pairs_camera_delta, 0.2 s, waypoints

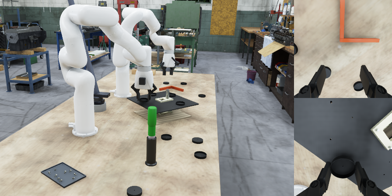R -18 -7 1628, -2 96 29, 98 8 -19, 51. L 165 -199 2297, -4 98 18, -75 8 -66, 71. Camera 596, 2 -96 -29

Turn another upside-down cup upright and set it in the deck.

R: position x=+0 y=+0 z=+0 grip=-9 | L: position x=+0 y=+3 z=+56 rotation rx=+5.2 ry=+3.0 rz=-0.8
